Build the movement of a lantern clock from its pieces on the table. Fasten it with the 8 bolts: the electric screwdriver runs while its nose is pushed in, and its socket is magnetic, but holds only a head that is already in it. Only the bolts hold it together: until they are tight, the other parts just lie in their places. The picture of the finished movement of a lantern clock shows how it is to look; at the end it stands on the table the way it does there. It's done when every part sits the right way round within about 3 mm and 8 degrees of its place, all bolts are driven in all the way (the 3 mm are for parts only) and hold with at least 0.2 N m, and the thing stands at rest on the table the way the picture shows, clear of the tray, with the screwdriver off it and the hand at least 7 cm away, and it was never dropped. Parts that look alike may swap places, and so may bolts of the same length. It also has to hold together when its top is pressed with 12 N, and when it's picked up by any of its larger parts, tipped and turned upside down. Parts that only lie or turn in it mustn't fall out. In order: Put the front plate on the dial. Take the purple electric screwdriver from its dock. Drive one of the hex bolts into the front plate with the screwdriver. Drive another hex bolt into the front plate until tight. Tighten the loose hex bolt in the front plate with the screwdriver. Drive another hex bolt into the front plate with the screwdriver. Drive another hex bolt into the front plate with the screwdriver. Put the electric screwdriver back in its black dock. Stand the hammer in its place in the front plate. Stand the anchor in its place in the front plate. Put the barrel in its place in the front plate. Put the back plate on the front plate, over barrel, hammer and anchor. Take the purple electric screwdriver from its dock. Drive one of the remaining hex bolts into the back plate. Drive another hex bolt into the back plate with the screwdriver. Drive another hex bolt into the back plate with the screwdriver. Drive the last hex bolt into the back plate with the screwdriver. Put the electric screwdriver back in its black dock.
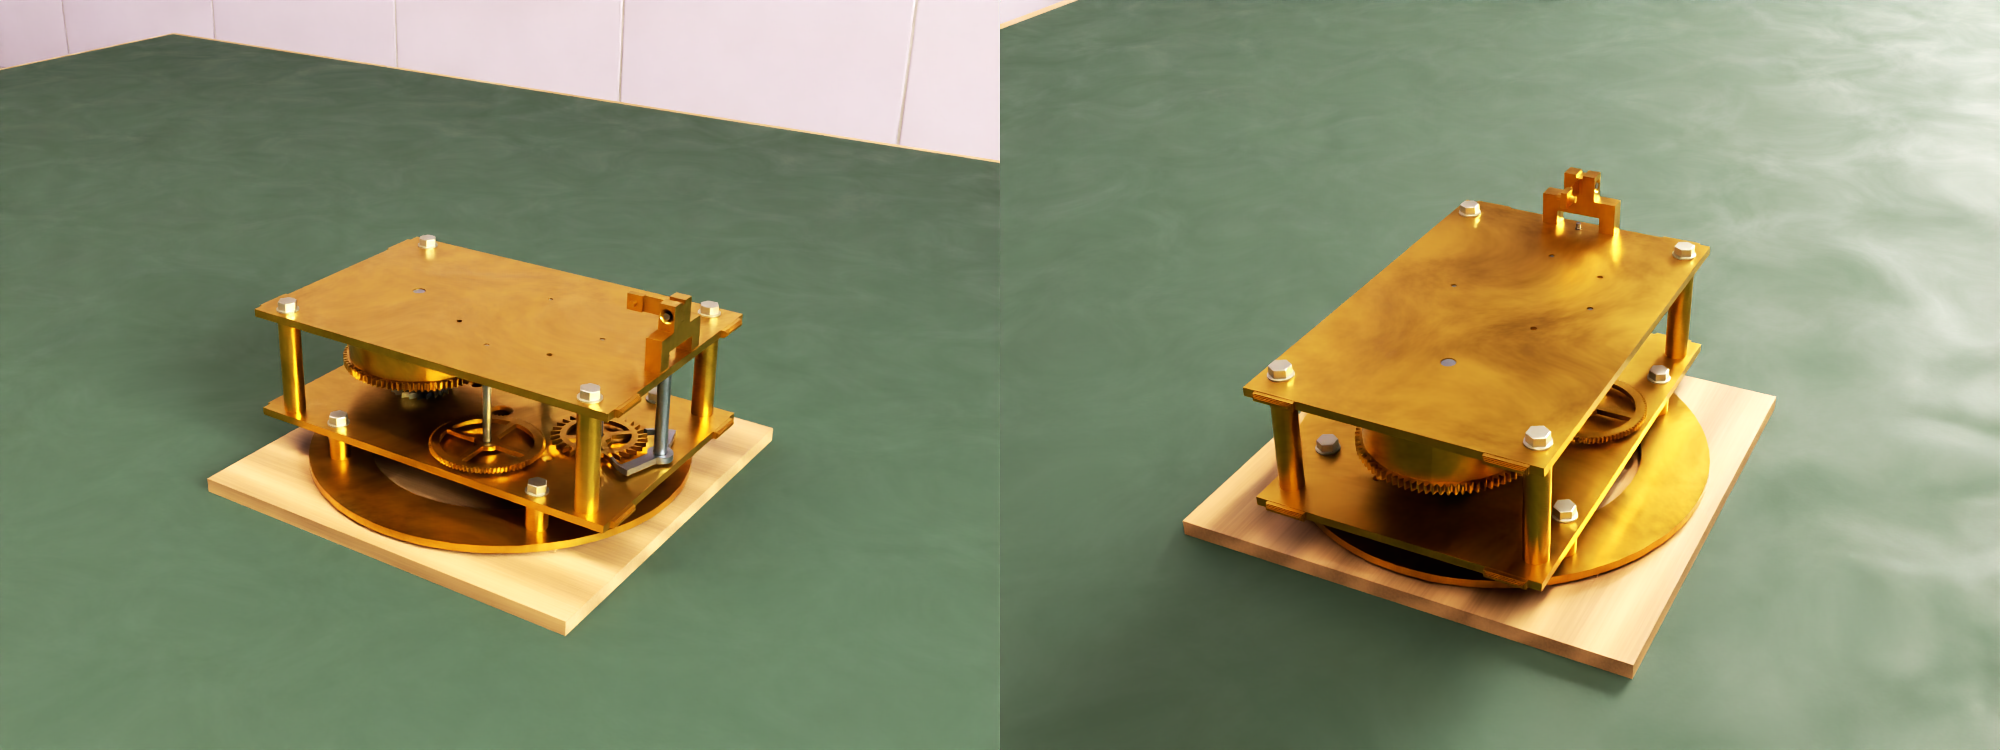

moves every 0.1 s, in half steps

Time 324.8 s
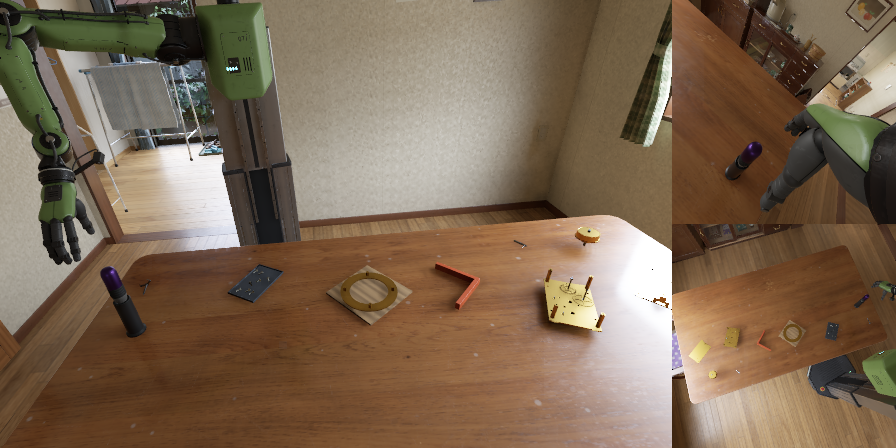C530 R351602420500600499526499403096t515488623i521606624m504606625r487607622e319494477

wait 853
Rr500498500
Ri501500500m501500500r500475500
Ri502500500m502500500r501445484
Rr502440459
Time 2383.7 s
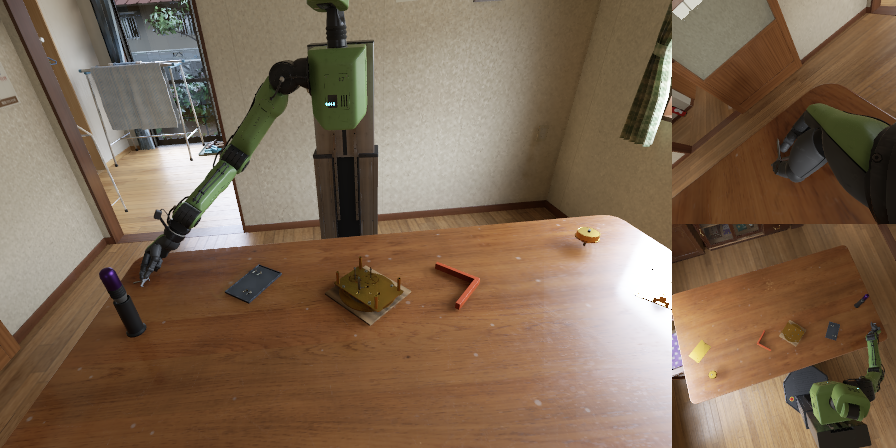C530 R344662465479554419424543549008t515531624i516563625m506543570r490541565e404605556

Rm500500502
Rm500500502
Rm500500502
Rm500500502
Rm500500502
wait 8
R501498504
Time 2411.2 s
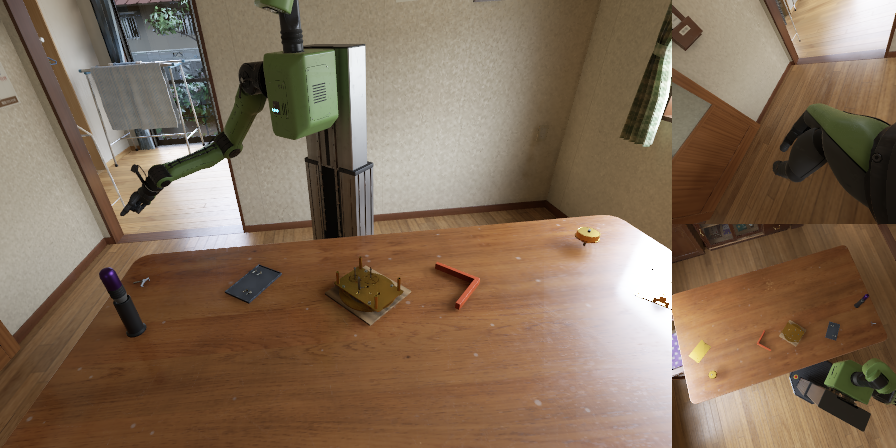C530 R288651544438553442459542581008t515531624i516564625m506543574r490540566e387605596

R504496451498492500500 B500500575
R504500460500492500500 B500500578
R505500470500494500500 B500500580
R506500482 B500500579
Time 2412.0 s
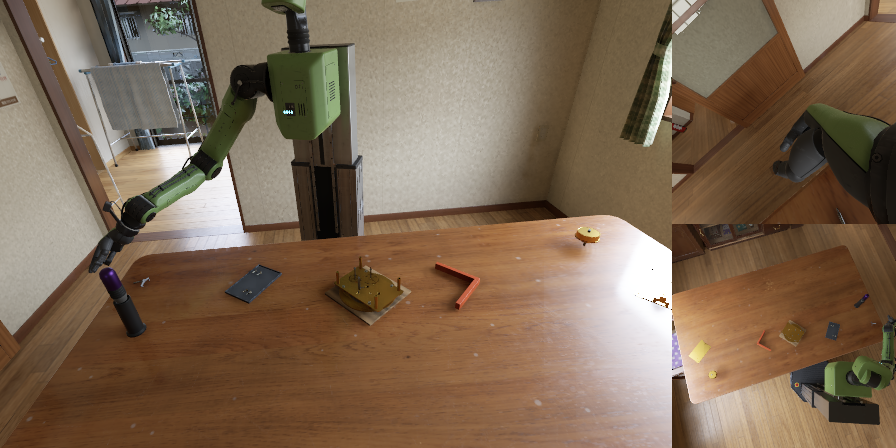C530 R313650458473553419426543552008t515531624i516564625m506543574r490540566e379607549

R481500540500508502500 B500500544
R475502548500510502500 B500500533
R468502554499512502500 B500500520
R466502560499512502500
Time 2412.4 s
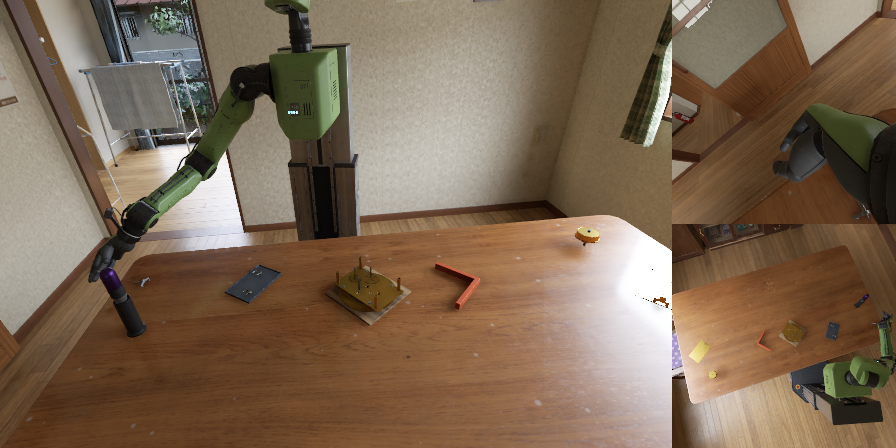C530 R318651450475553419424542550008t515531624i516564625m506543574r490540566e377604545

R466502560501512504500
R474502550500510502500
R485500531500506502500
R493498512
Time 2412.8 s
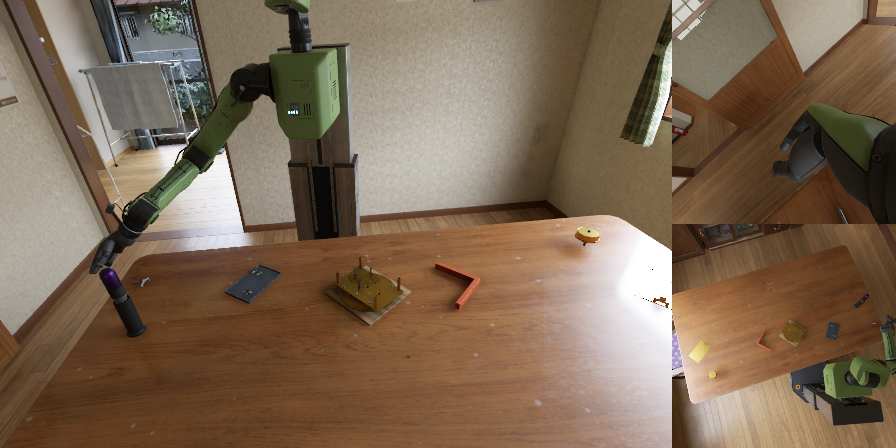C530 R312651460469552421427540555008t515531624i516564625m506543574r490540566e373601551

R497500503500502500500
hold
hold
hold
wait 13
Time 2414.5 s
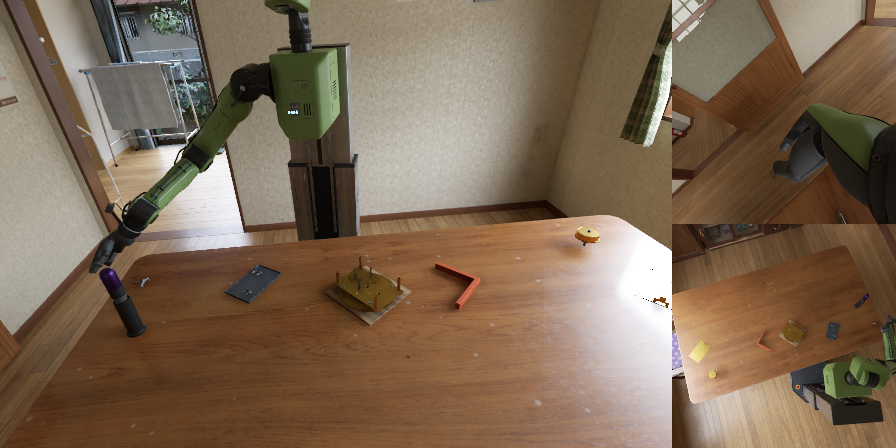C530 R312651461468552421427540556008t515531624i516564625m506543574r490540566e373600551

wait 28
Rt500501500i500499500
R500500498498498500500t500505499i500495499
R499500494498494500500t501514496i502486496m500500498r500500497
R498496492497490503500t502524491i504477490m500500497
R498492490493484506500i503481492m500500497r500500497
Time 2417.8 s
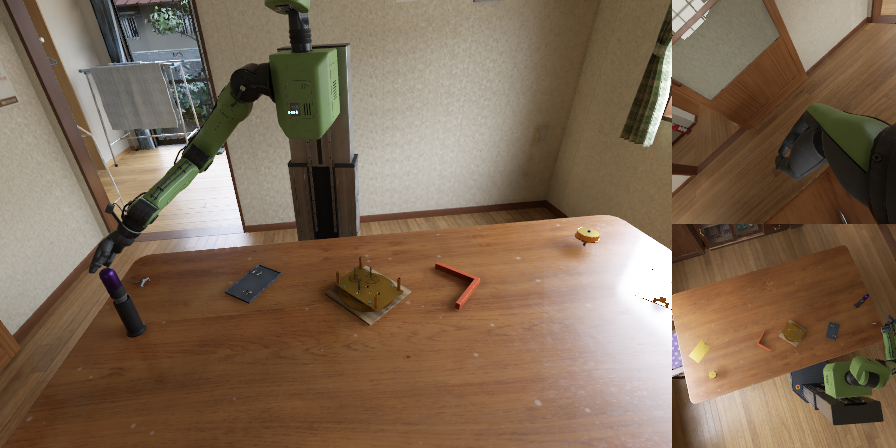C530 R312651460471551419425541552000t516541621i517552622m506543572r490540564e373600552

R499488490492476508500t499490503i498510503m500500502r500500502
R501484489490470509500m500500502
R503480489488468511500m500500502
R505476488488466511500m500500501
